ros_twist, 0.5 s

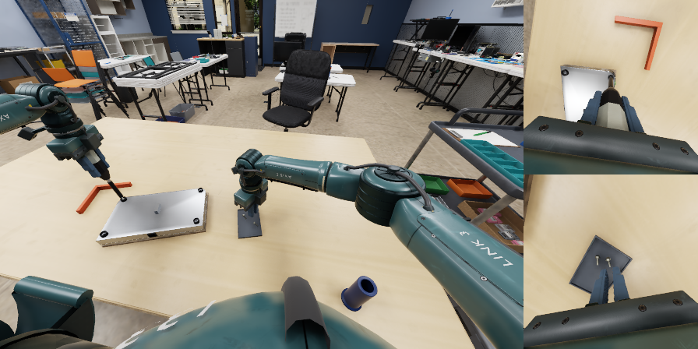R 471 109 34, -1 0 -100, 89 -46 -1, 10. L 437 579 184, 0 0 -100, 97 23 0, 33. Base. Head 10 41. Camera 112 15 523, 74 13 -66, 17 -98 0

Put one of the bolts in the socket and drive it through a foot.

right_twist: {linear: {x: 0.000, y: 0.000, z: 0.000}, angular: {x: 0.00, y: 0.00, z: 0.00}}
right_gripper: {position: 0.010}
left_twist: {linear: {x: 0.000, y: -0.001, z: -0.013}, angular: {x: 0.00, y: 0.00, z: 0.00}}
left_gripper: {position: 0.000}
cmd_vel: {linear: {x: 0.000, y: 0.000}, angular: {z: 0.000}}
head: {pan: 0.00, tilt: 0.00}
